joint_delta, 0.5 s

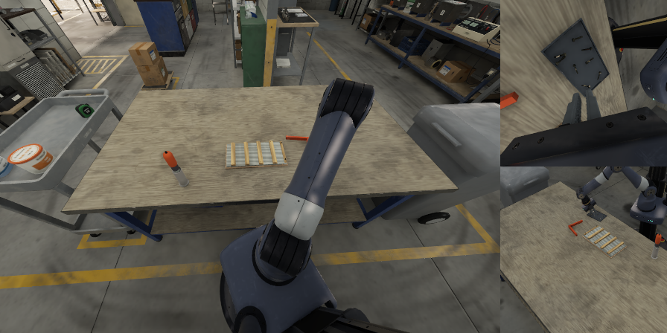R joints 52 52 69 2 84 69, 340 -342 69, -24 38 -90, -80 45 40, 12. Torso joints 430. Base. Camera 8 121 688, 55 -25 -80, -42 -91 0

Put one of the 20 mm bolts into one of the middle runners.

R664567450707578248499 B500500500
